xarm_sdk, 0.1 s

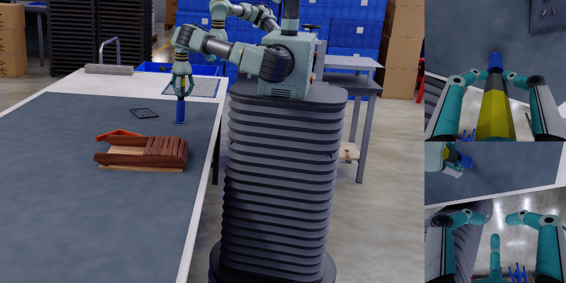R 371 -295 269, 0 0 -100, -48 -88 0, 40, tips 0 -28 133, 24 14 132, -24 14 133. L 493 -172 133, -1 1 -100, 90 -44 -1, 28, tips 0 22 146, 19 -11 145, -18 -11 146. Base. Camera -163 1836 652, 23 -92 -33, -96 -26 5
right.set_servo_cartesian([371.1, -295.1, 268.9, 179.9, 0.0, -28.7])
right.set_gripper_position(238)
right.move_thumb(0.0, -28.3, 132.7)
right.move_index(23.8, 14.0, 132.3)
right.move_middle(-24.2, 13.8, 132.6)
left.set_servo_cartesian([493.3, -172.5, 133.0, -179.2, -0.1, 63.8])
left.set_gripper_position(165)
left.move_thumb(0.0, 21.7, 145.7)
left.move_index(19.2, -10.9, 145.3)
left.move_middle(-18.4, -11.1, 145.6)
base.move(0.0, 0.0, 0.0)

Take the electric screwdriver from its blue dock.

right.set_servo_cartesian([370.6, -294.7, 269.3, 179.8, 0.0, -28.6])
right.set_gripper_position(240)
right.move_thumb(0.0, -27.6, 133.1)
right.move_index(23.9, 14.2, 132.5)
right.move_middle(-24.3, 13.7, 132.9)
left.set_servo_cartesian([494.0, -173.5, 166.5, -179.3, 0.0, 63.7])
left.set_gripper_position(77)
left.move_thumb(0.0, -6.3, 129.7)
left.move_index(-12.8, 9.5, 121.4)
left.move_middle(14.2, 9.7, 119.8)
